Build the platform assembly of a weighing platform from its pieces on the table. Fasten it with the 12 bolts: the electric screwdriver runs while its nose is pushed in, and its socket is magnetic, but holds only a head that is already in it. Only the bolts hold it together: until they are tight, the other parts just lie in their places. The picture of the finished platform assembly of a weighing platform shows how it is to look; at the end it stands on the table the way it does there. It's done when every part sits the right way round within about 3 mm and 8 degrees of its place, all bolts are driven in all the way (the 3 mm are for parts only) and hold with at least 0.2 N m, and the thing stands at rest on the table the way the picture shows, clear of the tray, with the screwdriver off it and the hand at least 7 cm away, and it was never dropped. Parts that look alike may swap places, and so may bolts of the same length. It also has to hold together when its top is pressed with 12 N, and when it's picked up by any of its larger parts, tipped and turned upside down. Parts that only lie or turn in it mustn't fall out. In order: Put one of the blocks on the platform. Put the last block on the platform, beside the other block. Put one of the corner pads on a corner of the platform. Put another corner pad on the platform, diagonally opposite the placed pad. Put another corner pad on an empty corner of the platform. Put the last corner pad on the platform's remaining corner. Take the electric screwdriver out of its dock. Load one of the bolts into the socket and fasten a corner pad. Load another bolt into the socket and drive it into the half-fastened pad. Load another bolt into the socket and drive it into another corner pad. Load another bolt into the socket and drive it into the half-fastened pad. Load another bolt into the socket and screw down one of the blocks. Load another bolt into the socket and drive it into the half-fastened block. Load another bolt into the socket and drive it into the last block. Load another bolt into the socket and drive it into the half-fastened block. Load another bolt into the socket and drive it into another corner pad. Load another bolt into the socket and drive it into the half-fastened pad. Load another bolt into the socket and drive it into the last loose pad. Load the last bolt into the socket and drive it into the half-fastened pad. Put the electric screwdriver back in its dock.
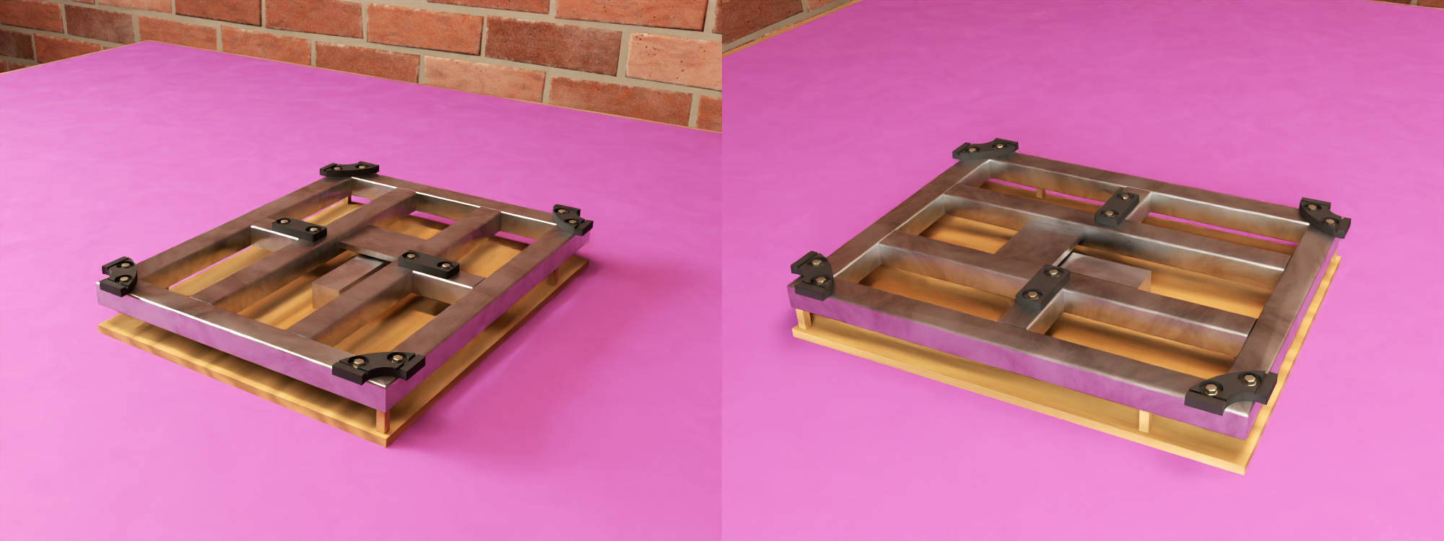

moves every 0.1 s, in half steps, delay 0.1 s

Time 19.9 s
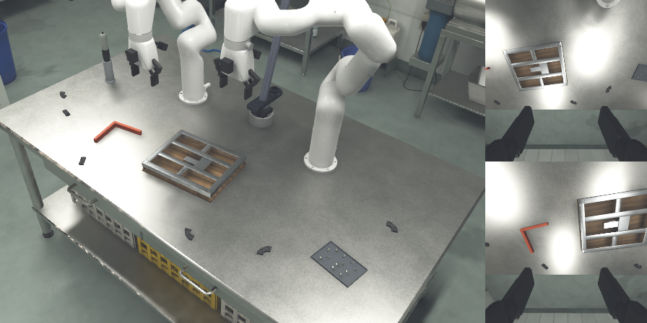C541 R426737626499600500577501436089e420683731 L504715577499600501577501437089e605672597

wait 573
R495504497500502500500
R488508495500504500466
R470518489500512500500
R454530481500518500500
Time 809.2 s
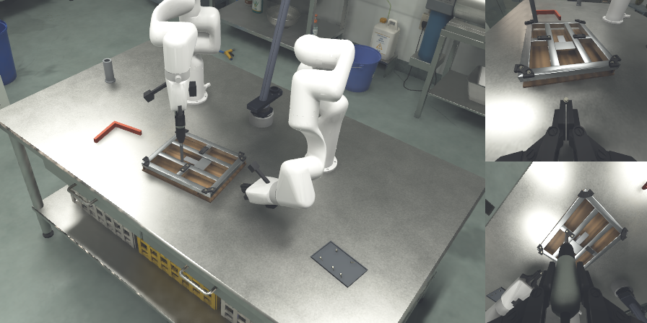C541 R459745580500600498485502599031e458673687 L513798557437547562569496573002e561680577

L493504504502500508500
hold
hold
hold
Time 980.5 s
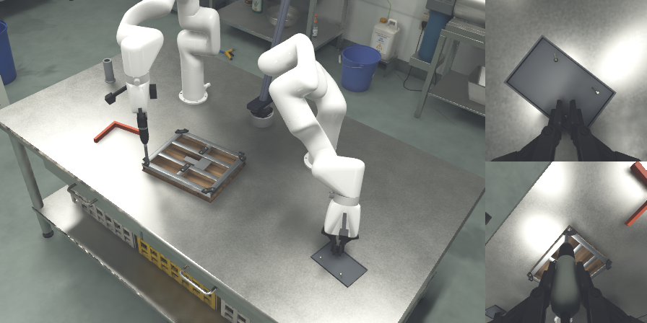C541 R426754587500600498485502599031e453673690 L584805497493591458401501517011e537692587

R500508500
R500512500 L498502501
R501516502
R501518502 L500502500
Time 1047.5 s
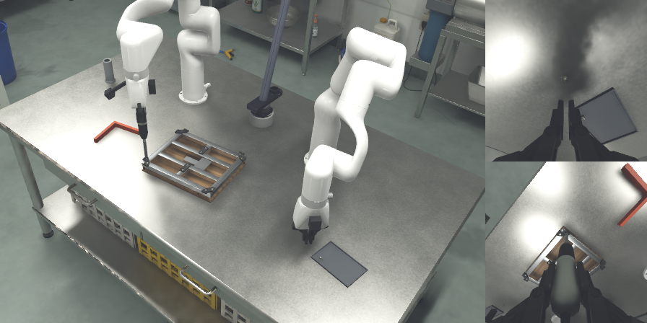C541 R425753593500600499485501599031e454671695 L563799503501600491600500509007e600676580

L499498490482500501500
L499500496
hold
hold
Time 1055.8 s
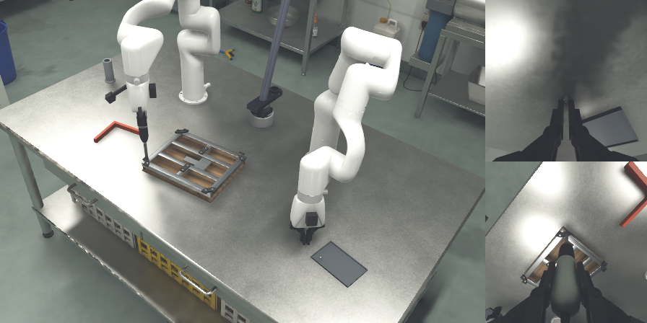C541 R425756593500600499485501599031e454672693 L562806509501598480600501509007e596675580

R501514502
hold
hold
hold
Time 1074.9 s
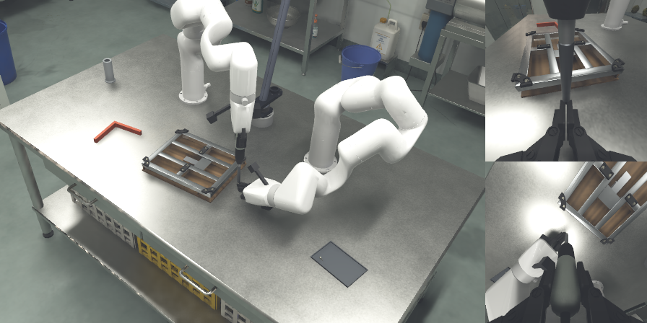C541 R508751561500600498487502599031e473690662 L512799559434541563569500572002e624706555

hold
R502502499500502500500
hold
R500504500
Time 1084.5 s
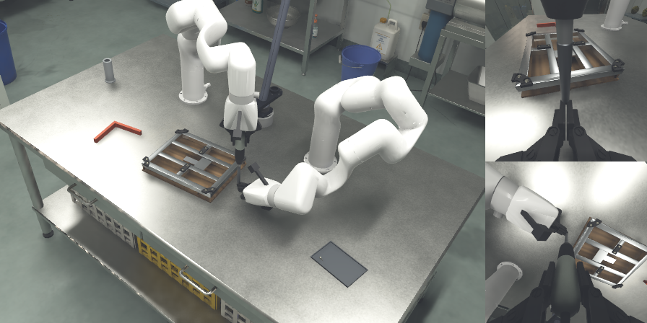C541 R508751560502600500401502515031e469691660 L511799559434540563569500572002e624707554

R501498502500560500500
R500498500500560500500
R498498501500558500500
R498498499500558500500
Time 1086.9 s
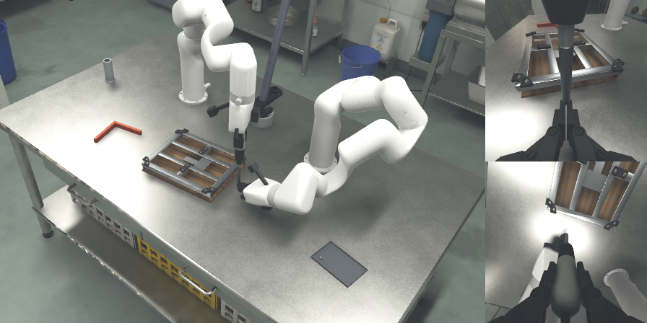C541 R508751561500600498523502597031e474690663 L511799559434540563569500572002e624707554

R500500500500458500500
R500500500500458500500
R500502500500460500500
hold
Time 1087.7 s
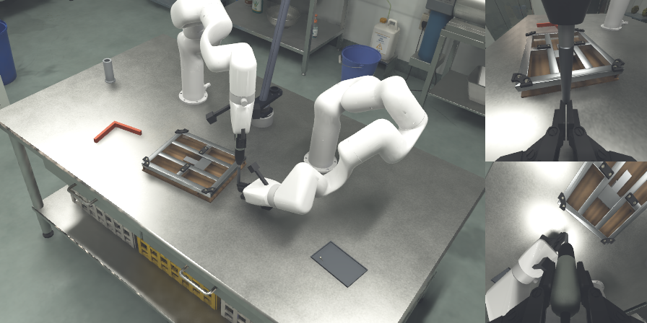C541 R508751561500600498489502599031e473690662 L511799559434541563569500572002e624707554

hold
hold
hold
R500498500500484500500
R500496500500462500500
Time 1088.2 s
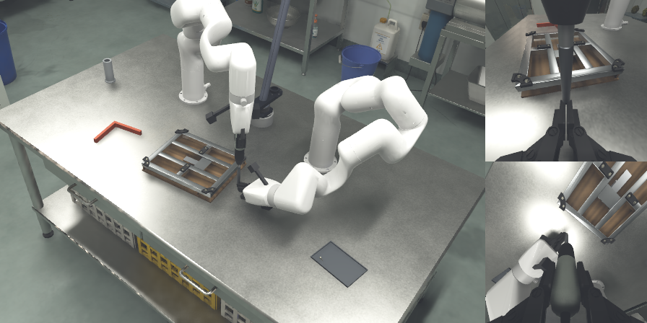C541 R508751561501600498488502599031e473689662 L511799559434541563569500572002e624707554

R500496500500452500500
R500496500500450500500
R500498500500450500500
R500498500500450500500
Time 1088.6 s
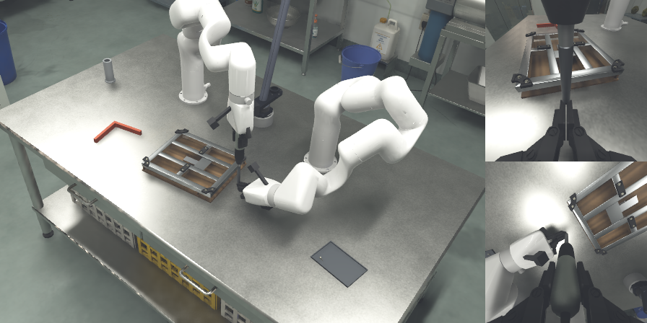C541 R508751561501600499453502588031e472689662 L511799559434540563569500572002e624707555

R500498500500450500500
R502498499501448502500
R502498499500450500500
R500498500500450500500
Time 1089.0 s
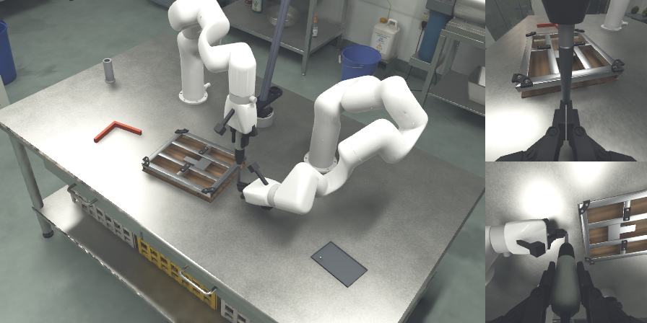C541 R508751561501600499423501564031e471690661 L511799559434540563569500572002e624707555

R500498500500452500500
R500498500500452500500
R500498500500450500500
R500500500500452500500
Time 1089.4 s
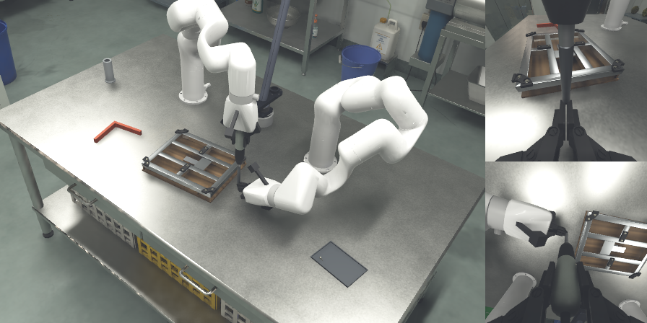C541 R508751561502600500405502531031e470690661 L511799559434540563569500572002e624707555

hold
R500502500500500500500
hold
R500500500500504500500
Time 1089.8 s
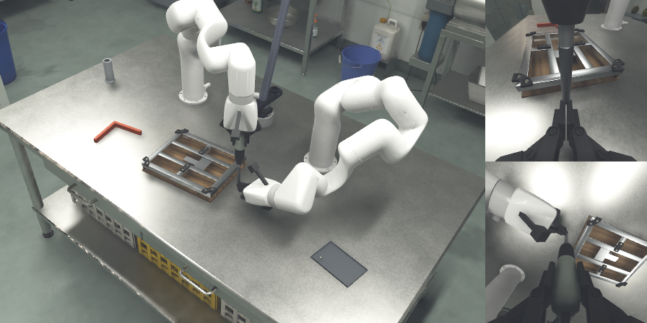C541 R508751561502600500402502517031e469690661 L512799558434541563569500572002e624707555

R500500500500516500500
R500500500500530500500
R502500499500538500500
R500500500500540500500
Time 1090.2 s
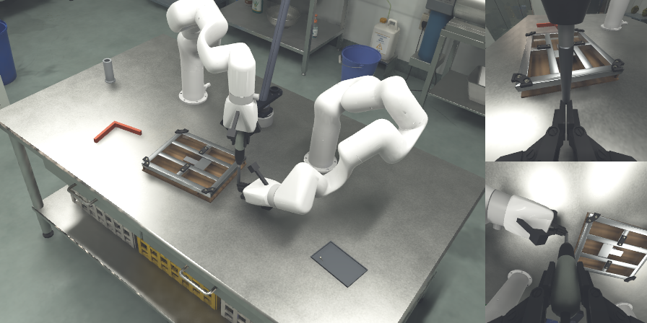C541 R508751561502600500405502532031e469690661 L512799559434541563569500572002e624707555

R500500500500542500500
R500500500500542500500
R500500500500540500500
R500500500500538500500
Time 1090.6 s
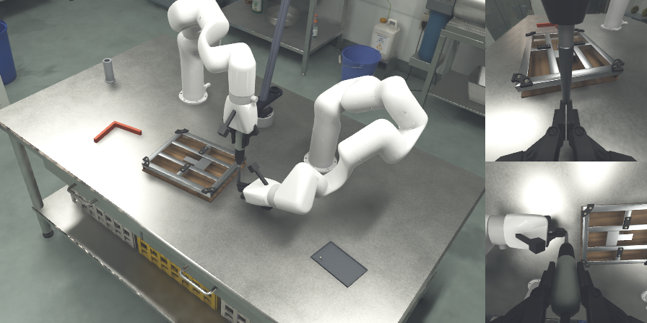C541 R508751561502600499420502560031e470690661 L511799559434541563569500572002e624707554

hold
R501502502500500500500
R500502500500492500500
hold
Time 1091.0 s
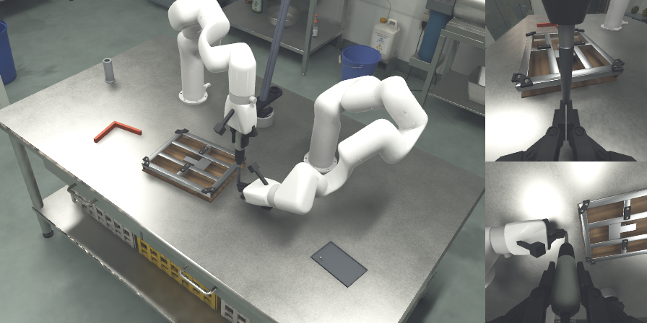C541 R508751561501600499427502569031e471690662 L511799559434541563569500572002e624707554

hold
hold
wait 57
R501498502
R501496502
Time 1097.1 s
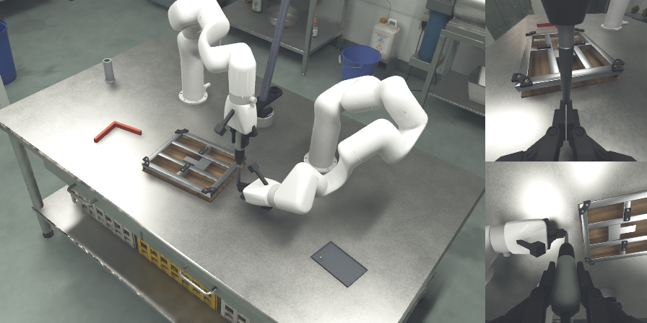C541 R508751561501600499426502567031e471690661 L511799559434541563569500572002e624707555

R500494500
hold
hold
hold
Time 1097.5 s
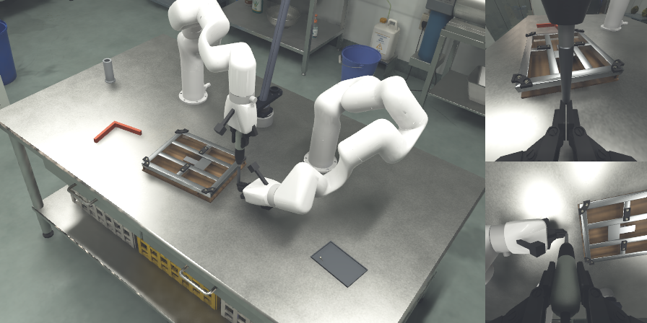C541 R508751561501600499426502567031e471690661 L511799559434540563569500572002e624707555

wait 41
R501494502
hold
hold
hold
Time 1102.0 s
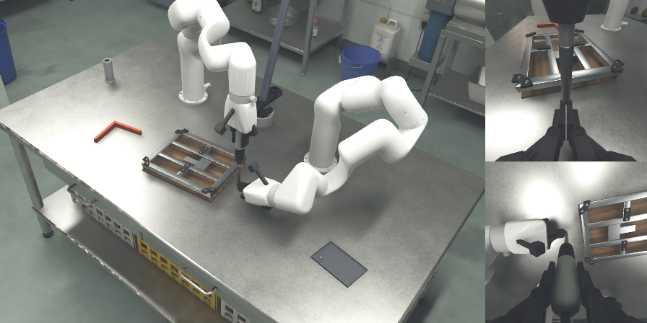C541 R508751561501600499426502567031e471690662 L511799559434540563569500572002e624707555

R500502500
hold
hold
hold
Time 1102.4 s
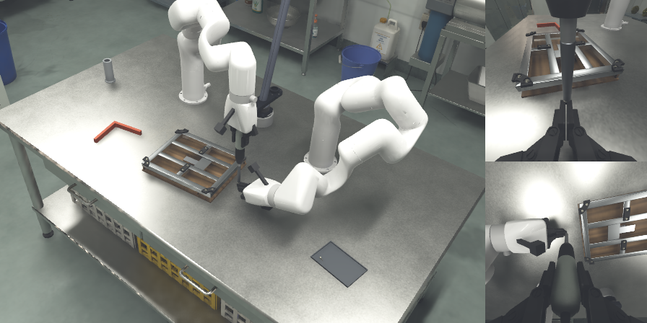C541 R508750561501600499426502567031e471690661 L511799559434540563569500572002e624707555

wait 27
R500500500
hold
R500502500
hold
R499500498500496500500
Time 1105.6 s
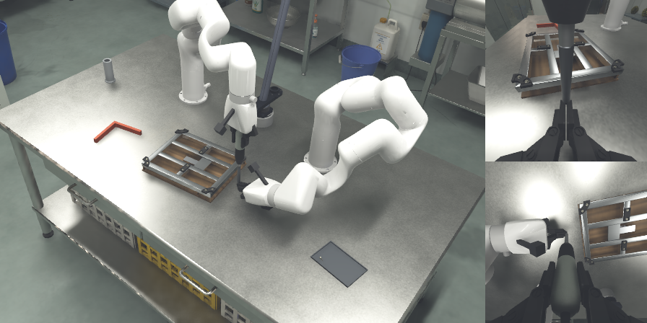C541 R508751561501600499426502567031e471690661 L511799559434540563569500572002e624707555

R499500498500488500500
R500500500500496500500
R500500500500518500500
R500500500500518500500
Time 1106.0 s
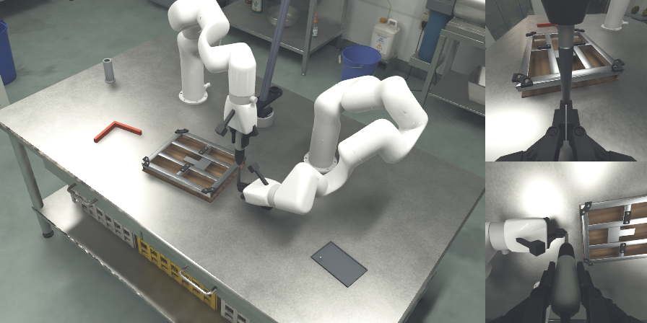C541 R508751561501600499424502565031e471690661 L512799558434540563569500572002e624707555

R502502499500500500500
R500502500500492500500
R500500500500494500500
R500500500
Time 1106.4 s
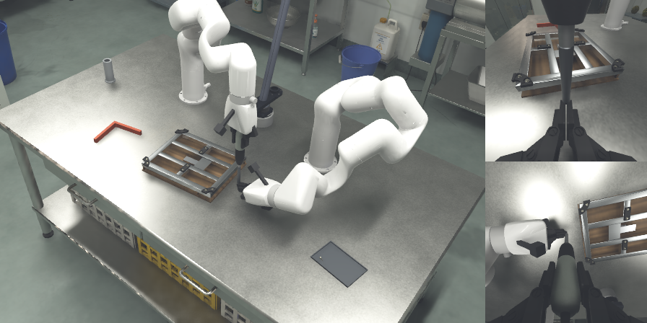C541 R508751561501600499427501568031e471690661 L512799558434541563569500572002e624707555

hold
hold
hold
L500500500500500500514
L500500500500500500508
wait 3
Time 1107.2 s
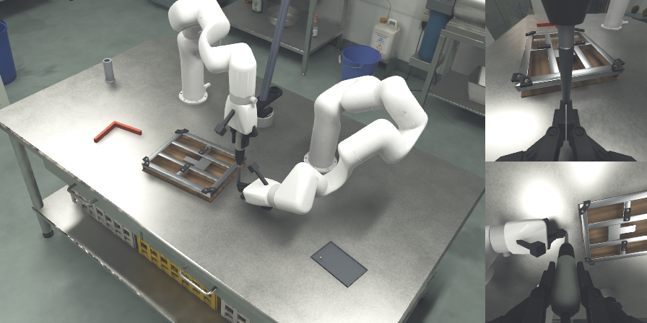C541 R508751561501600499426501567031e471690661 L511799559434541563569500572002e624707554

hold
L503500497
R498492499 L510498491
R499484498 L521494478
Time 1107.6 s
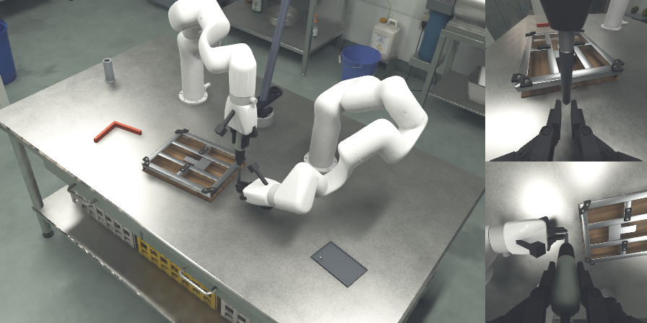C541 R508752561501600499426501567031e471690661 L512799559434541563569500572014e624707555

R500472500 L534492464
R501470502 L539492461
R500476500 L533494467
R500486500 L518496481
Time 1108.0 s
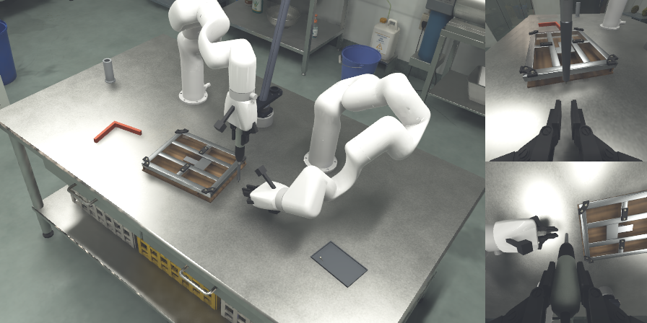C541 R508747561501600499426502567031e471690661 L518797552434541563569500573014e627705558

R500494500 L506498492
hold
hold
hold
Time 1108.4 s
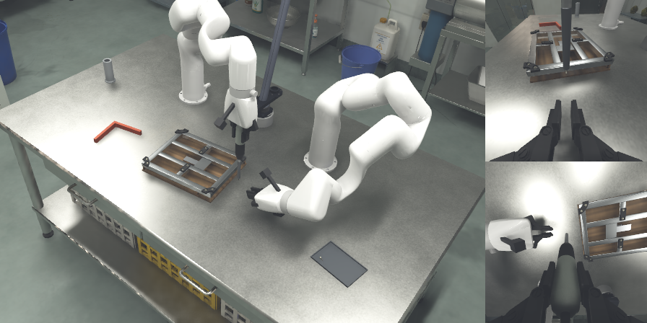C541 R508745561501600499426502567031e471691661 L521797549434541563569500572014e628705558

L500500500
hold
hold
hold
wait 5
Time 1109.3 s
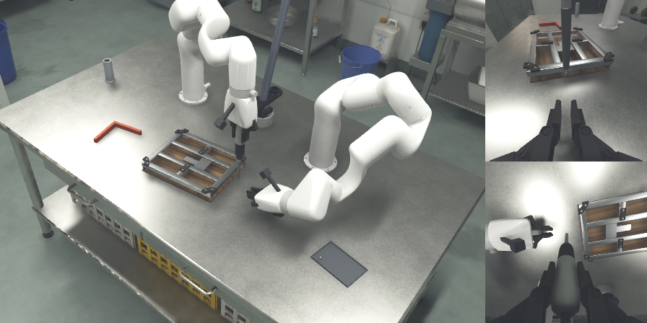C541 R508746561501600499426501567031e471691661 L521797549434541563569500572014e628705558

hold
hold
hold
hold
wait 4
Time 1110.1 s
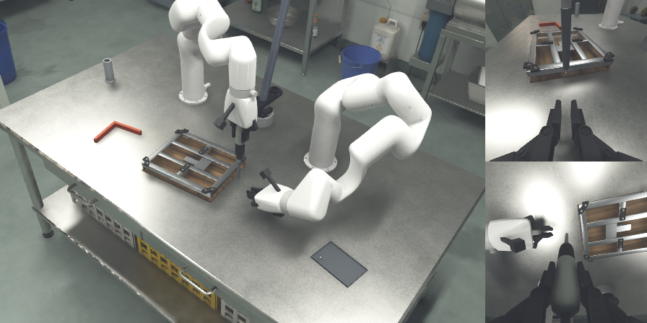C541 R508746561501600499426501567031e471691661 L521797549434541563569500572014e628705558

hold
hold
hold
hold
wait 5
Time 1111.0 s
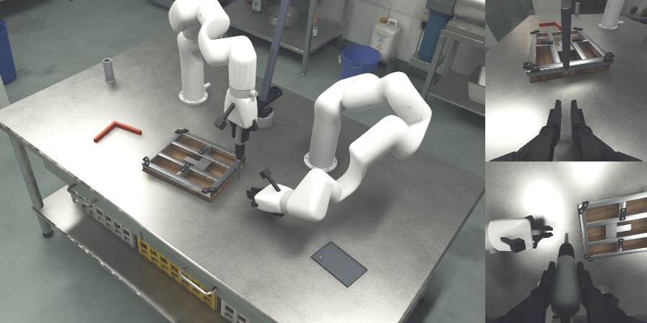C541 R508746561501600499426501567031e471691661 L521797549434541563569500572014e628705558

hold
hold
hold
hold
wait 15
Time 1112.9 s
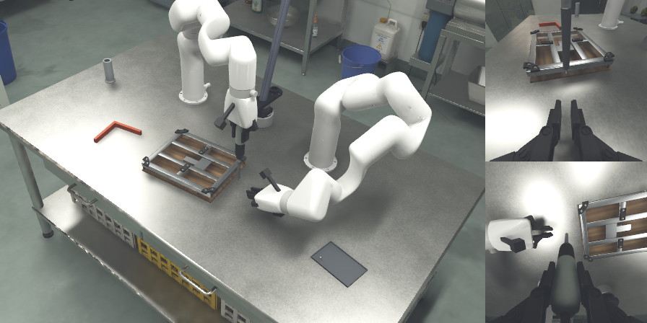C541 R508746561501600499426501567031e471691661 L521797549434541563569500572014e628705558

hold
hold
hold
hold
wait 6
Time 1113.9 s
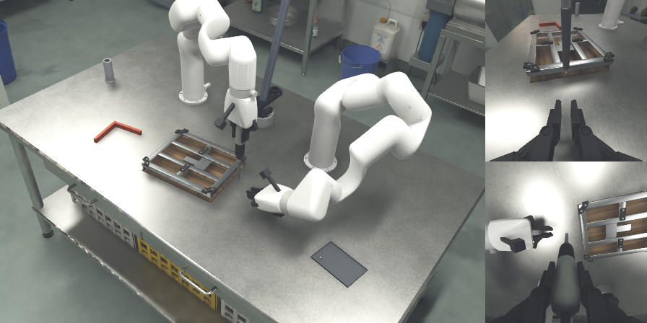C541 R508746561501600499426501567031e471691661 L521797549434541563569500572014e628705558

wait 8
R497498503 L501498498
R492498510500502500500 L506498492498502499500
R484494525500508500500 L517494477493506498497e489482507
R472492544500512500500 L531490459486508495500
R462494560500516500500 L545488443481512492500
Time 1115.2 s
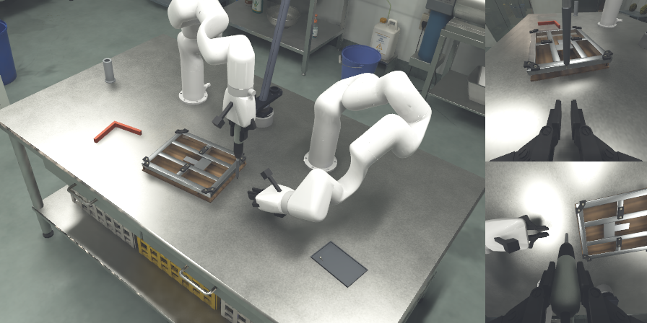C541 R506745563501600499428501569031e470688664 L522796547435543563570501571014e627703559

R453494572500518500500 L556484430477516490500
R448492578500520500500 L561482426476518488500e480472509
R448492578500520500500 L561484424476518488500
R448494578502520499500 L560488422479520489500
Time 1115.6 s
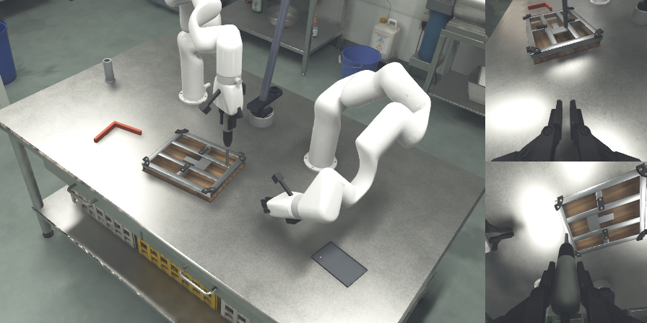C541 R496744578501600498438502578031e465676681 L534793533445557561578507563011e624697562

R452494577502518499500 L563494424479520489500e481494490
R452494577500518500500 L564500421478522487500
R452498577502520501500 L564504421478522487500
R448500571502520501500 L561508424480522487500e482508478
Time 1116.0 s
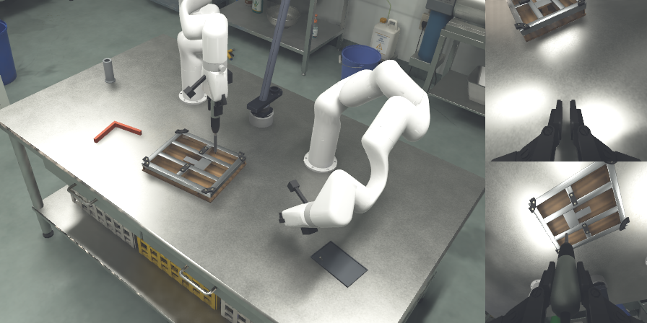C541 R486744595501600498450502586031e462670700 L547791516459571557586510549011e620696561

R447500574500520500500 L560510420480522487500
R451502573500520500500 L556512421480522487500
R453506572502518499500 L561520424481522484500e481516474
R451510575502518499500 L557518425482522486500
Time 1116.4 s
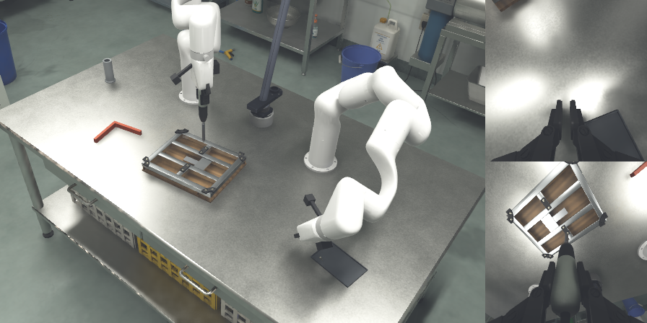C541 R474744611501600498463502593031e460670717 L561793499475582551594508534011e617699556

R452510577500520500500e492516581 L552518431482522488500
R455514574501518502500 L546518447487516489500
R456512569502518499500 L522508467492510494500
R466510559502514499500 L512504482495506495500
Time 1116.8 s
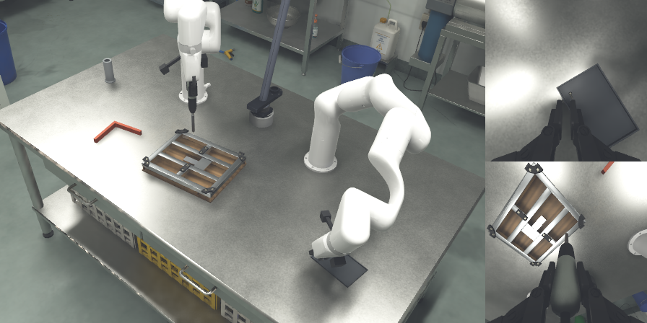C541 R464747627500600498477502597031e459673734 L573797485489589543598502519011e614703551

R478504535500508500500
R489500520501504502500 L498500501
L500500500500500500500
hold
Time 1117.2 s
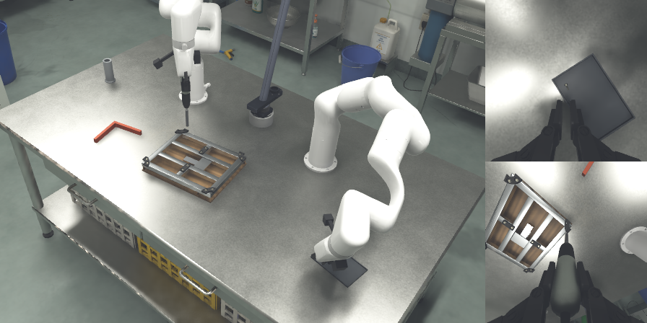C541 R458749637500600498485502599031e460677744 L574798483492591542599501516011e614704550

hold
R500498500
hold
hold
hold
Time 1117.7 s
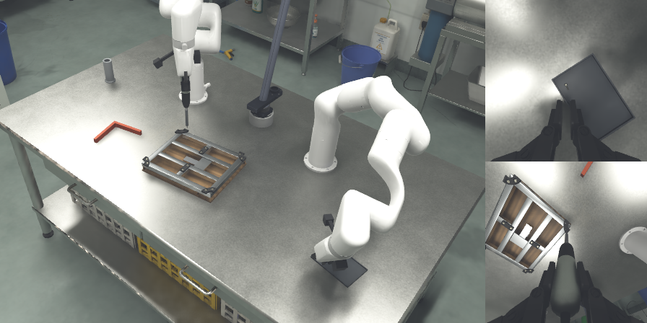C541 R458749637500600498484502599031e460677744 L574798483492590542599501516011e614704550

hold
hold
hold
hold
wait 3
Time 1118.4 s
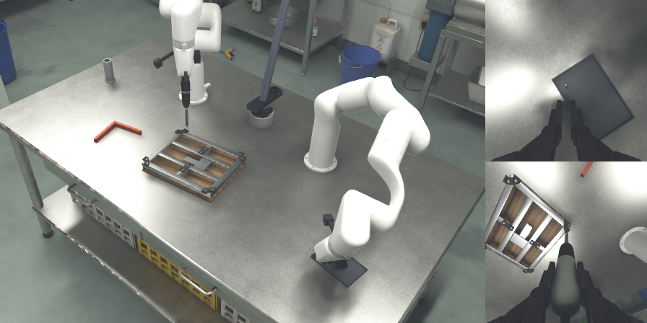C541 R458749637500600498484502599031e460677744 L574798483492590542599501516011e614704550

hold
hold
hold
hold
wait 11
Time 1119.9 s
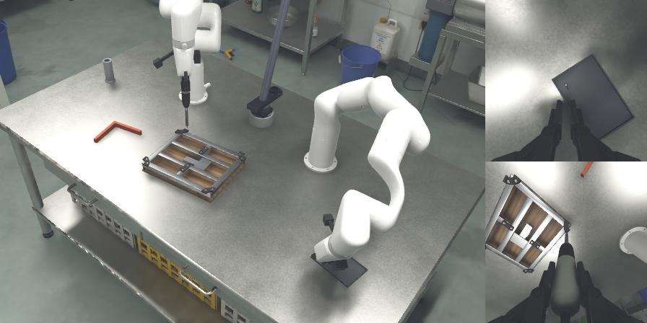C541 R458749637500600498484502599031e460677744 L574798483492590542599501516011e614704550

hold
hold
hold
hold
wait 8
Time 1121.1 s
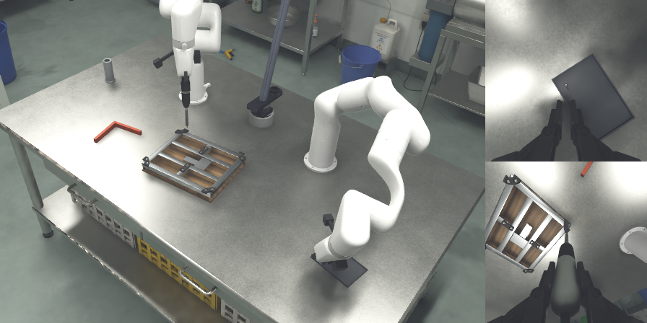C541 R458749637500600498484502599031e460677744 L574798483492590542599501516011e614704550

hold
hold
hold
hold
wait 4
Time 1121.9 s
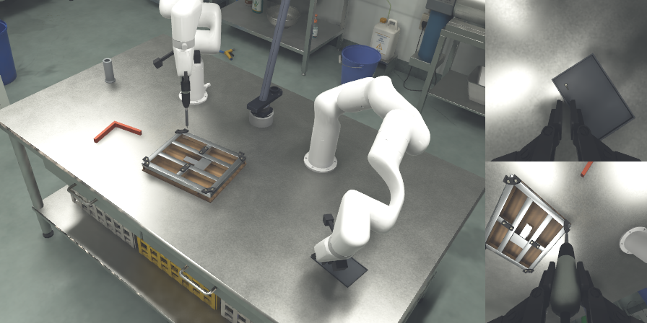C541 R458749637500600498484502599031e460677744 L574798483492590542599501516011e614704550

hold
hold
hold
hold
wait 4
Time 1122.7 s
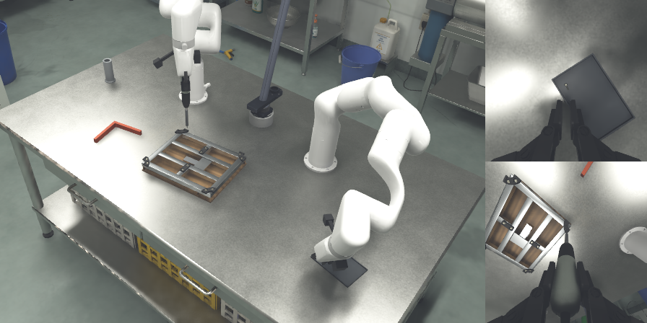C541 R458749637500600498484502599031e460677744 L574798483492590542599501516011e614704550

hold
R498500499 L499502504
R491506498 L498504509
R487510497 L497506519e501486510
R489512497 L494510533
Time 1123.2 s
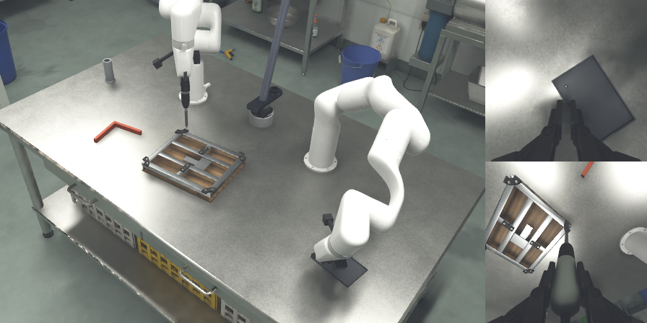C541 R457749637500600498484502599031e460677744 L574798484492590542599501516011e614704550

R493510496 L494514539
R497508497 L494516541
R499504498 L494512531
R502504499 L497514521
